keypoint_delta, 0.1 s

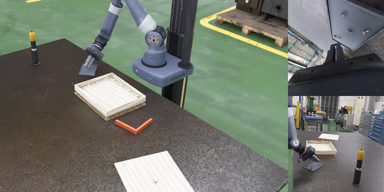R -293 1018 1923, -42 61 -68, 70 69 18, 6. Base. Camera 1062, 3 54 84, 100 -5 0

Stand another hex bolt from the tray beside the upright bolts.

R488495489525512493513507501 B500500500
